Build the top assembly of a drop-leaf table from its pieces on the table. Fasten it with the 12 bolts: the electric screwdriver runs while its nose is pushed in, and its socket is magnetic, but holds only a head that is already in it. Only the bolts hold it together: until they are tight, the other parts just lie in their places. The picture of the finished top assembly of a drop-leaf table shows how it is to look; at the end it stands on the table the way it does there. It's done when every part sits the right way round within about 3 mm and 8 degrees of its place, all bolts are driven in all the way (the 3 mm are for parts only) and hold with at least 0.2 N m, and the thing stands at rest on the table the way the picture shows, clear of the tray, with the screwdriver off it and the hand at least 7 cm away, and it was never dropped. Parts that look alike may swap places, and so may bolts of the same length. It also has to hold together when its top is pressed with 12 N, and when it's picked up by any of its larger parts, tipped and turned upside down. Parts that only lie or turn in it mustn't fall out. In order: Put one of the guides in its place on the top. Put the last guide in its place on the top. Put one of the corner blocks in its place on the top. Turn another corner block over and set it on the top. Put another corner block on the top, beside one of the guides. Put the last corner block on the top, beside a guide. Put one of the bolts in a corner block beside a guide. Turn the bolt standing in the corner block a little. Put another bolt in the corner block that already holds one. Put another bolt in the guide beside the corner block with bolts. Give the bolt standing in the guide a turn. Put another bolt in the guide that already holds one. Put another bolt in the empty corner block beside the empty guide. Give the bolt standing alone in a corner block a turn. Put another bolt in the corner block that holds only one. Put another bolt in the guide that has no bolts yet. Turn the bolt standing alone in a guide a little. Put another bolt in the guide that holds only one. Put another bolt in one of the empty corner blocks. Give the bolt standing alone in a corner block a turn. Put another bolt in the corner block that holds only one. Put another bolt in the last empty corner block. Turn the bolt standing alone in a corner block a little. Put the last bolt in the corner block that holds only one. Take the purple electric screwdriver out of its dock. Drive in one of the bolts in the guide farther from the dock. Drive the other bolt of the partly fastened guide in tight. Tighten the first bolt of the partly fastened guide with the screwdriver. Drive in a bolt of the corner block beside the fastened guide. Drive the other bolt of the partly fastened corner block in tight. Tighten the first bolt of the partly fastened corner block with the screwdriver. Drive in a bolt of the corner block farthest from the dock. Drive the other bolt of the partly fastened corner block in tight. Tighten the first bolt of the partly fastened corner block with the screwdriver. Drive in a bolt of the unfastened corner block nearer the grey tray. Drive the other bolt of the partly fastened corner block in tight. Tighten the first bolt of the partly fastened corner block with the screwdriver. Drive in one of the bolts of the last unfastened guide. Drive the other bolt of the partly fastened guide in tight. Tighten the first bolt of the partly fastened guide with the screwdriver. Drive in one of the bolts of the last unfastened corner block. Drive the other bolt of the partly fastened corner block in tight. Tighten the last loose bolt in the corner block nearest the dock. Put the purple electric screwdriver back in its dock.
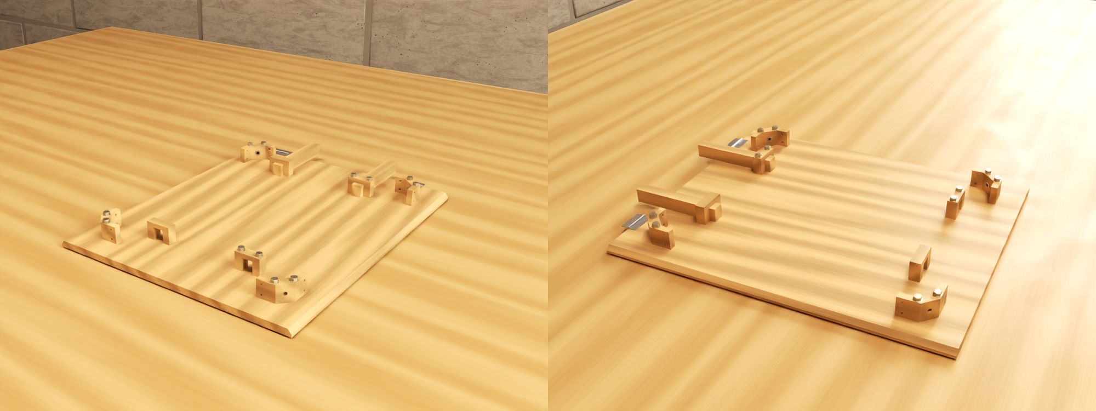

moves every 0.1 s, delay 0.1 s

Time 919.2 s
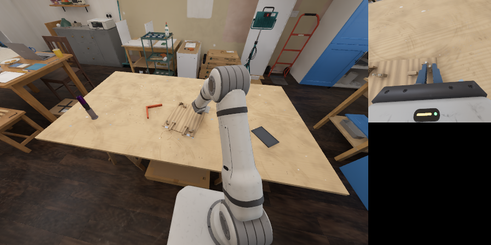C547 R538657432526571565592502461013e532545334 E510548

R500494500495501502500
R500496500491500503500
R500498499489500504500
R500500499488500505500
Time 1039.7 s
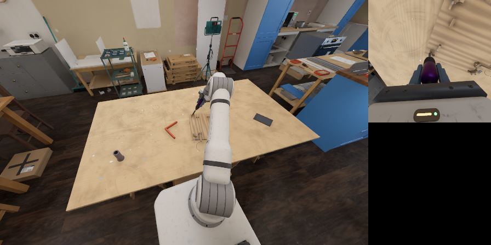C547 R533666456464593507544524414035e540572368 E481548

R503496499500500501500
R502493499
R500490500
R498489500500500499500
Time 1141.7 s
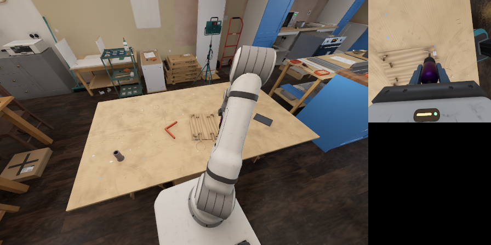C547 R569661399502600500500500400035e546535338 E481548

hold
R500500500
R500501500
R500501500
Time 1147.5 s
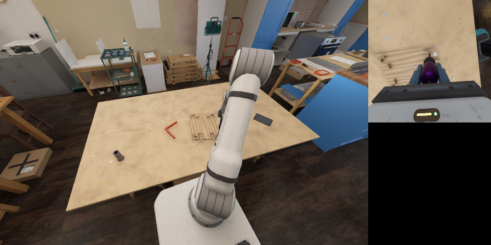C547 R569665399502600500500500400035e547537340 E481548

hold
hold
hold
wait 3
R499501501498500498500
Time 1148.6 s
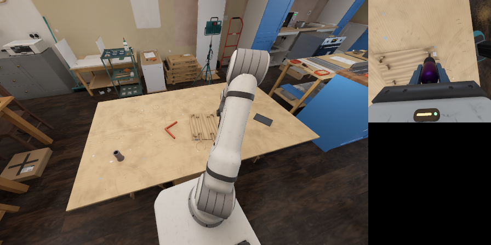C547 R568664401506600495499495400035e545538342 E481548

R493502508492500494500
R493502509492500495500
R494503509492500495500
R493503508492500495500
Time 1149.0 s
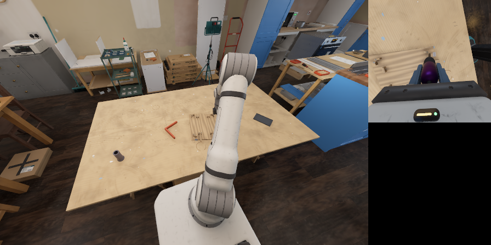C547 R565665404514598485499485401035e541542348 E481548

R493503508493500494500
R494503508493500495500
R495503507493500496500
R496502505495500497500
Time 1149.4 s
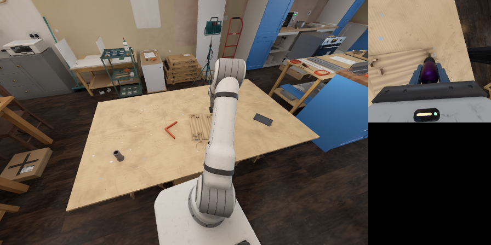C547 R562666408522594473497473404035e538548354 E481548

R497500503497500498500
R498498502498500499500
R499495501
R499492501
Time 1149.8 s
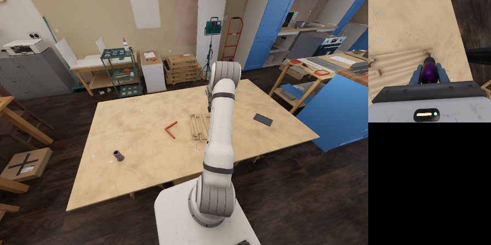C547 R561666409525592469496469405035e536552357 E481548

R500489500
R501488499502500501500
R503489497504500502500
R506491493507500505500
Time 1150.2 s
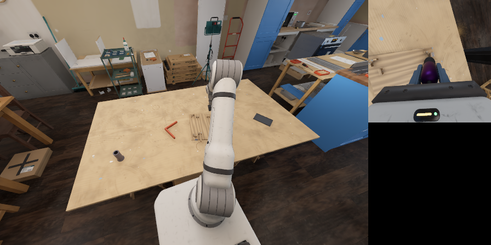C547 R561662409524593471496471404035e536550355 E481548

R509492490510500507500
R511493488512500509500
R511494488513500510500
R511495489513500510500
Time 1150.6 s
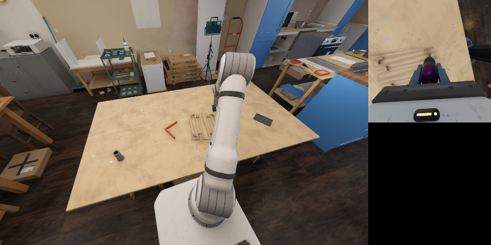C547 R565660405514598485499485401035e540542347 E481548

R510496491511501508500
R507499493508501505500
R504502495505500503500
hold
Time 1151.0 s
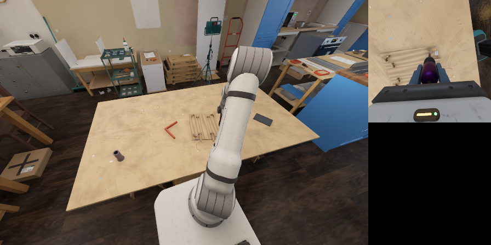C547 R568659402504600498499498400035e545536340 E481548

hold
hold
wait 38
R502500500
R505502500
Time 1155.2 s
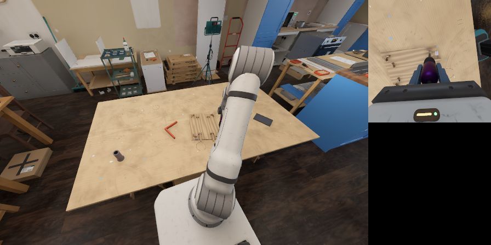C547 R569660401503600500499500400035e545535339 E481548

R506503500
R506502499
R504501499
R502501500
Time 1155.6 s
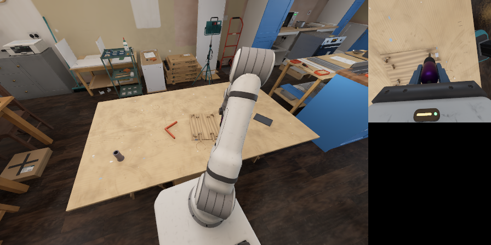C547 R571661401503600500499500400035e547536339 E481548

R500501500
R499501500
R499501499
R500501499
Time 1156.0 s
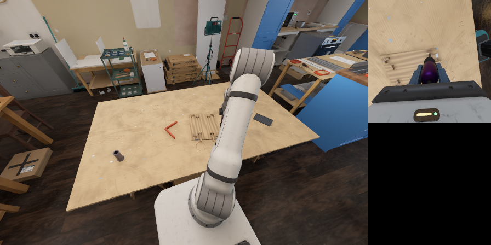C547 R571662401503600500499500400035e547537340 E481548

hold
R500500500
R500501500
R500502500
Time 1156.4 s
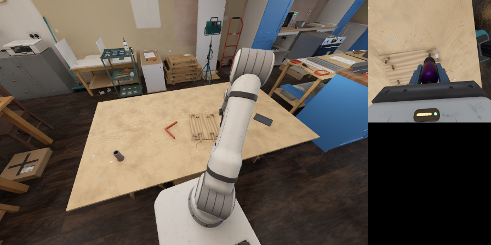C547 R571663401503600500499500400035e547537340 E481548

R500502500
R500502499
hold
R500503499
hold
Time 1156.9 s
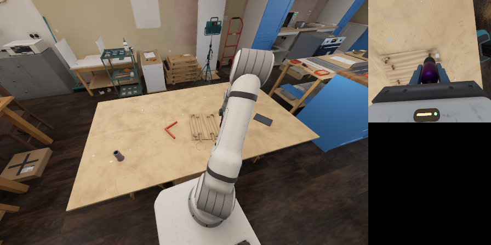C547 R571663402503600500499501400035e547537341 E481548

hold
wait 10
R500503499
R500504499
hold
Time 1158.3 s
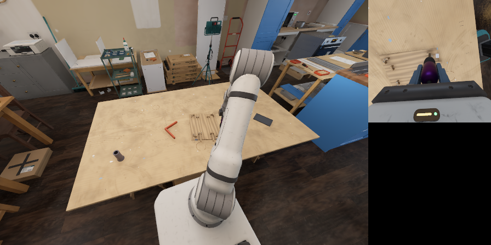C547 R571664402503600501499501400035e547538341 E481548

hold
hold
R500504499
hold
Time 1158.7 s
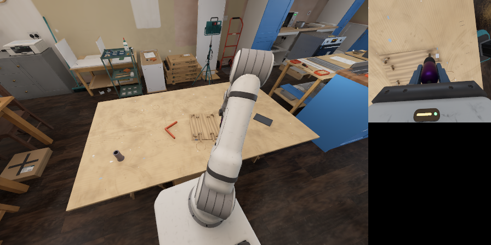C547 R571664402503600501499501400035e547538341 E481548

R501504500
hold
hold
R500503499
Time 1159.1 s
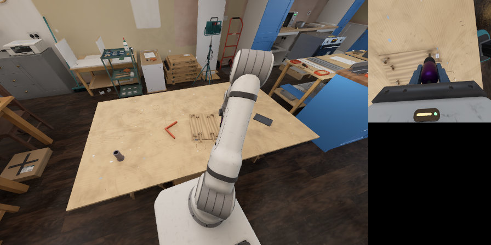C547 R571664402503600500499500400035e548538341 E481548

hold
hold
R500504499
hold
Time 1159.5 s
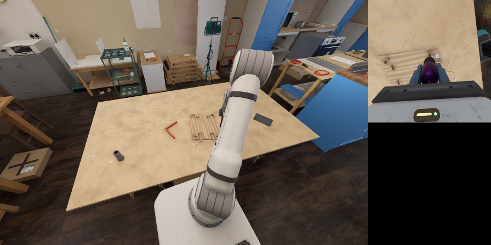C547 R571664402503600501499501400035e548538341 E481548

R500504499
hold
hold
R500504500
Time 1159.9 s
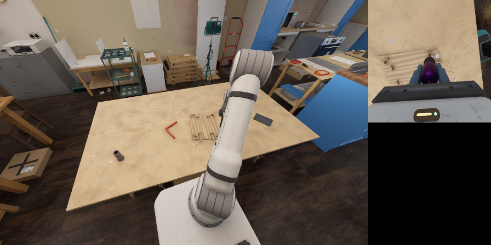C547 R571664402503600501499501400035e547538341 E481548

hold
R500504499
hold
hold
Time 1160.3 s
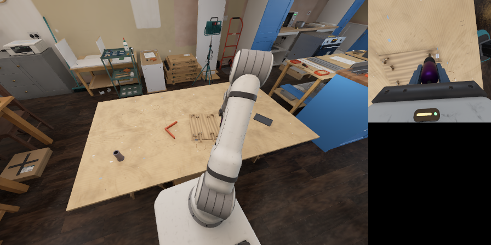C547 R571665402503600500499500400035e547538342 E481548

hold
hold
R500504499
hold
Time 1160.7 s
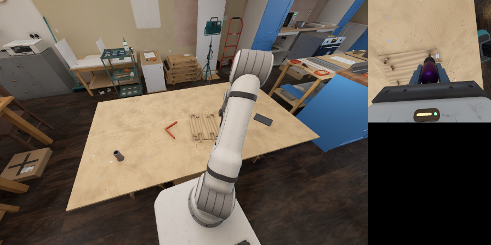C547 R571665402503600501499501400035e548538341 E481548

hold
R500504499
hold
hold
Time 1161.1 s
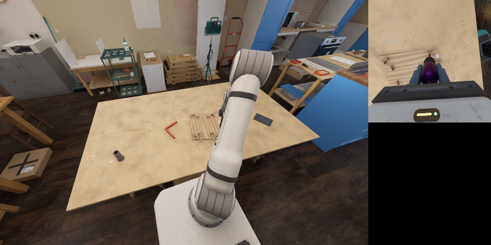C547 R571665402503600501499501400035e548538342 E481548

R500504499
hold
hold
R500504499
